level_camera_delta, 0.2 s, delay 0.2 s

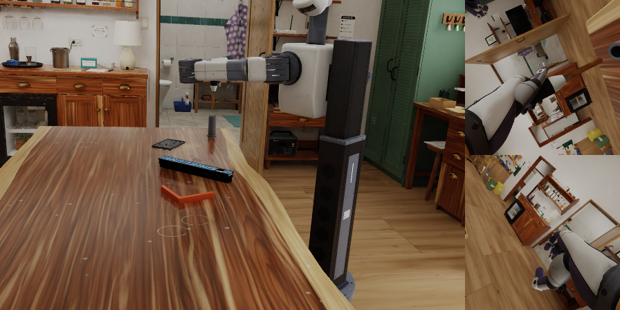R 210 272 2535, -25 87 43, -68 -47 56, 26, tips 16 19 106, 17 76 107, 6 44 74, -10 40 66, -21 39 60. L -119 287 2338, -84 33 42, -47 -7 -88, 0, tips 65 -96 78, 21 -49 93, 5 -43 85, -11 -39 78, -28 -41 73. Base. Camera 574, 1 28 96, 100 -5 0

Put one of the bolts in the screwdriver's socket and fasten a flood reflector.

R500500499500500500501t500501500m500500499r500501500l500500500 L500499500500500500500t500501502i500502496m500500495r500500496l500499498 B500500500
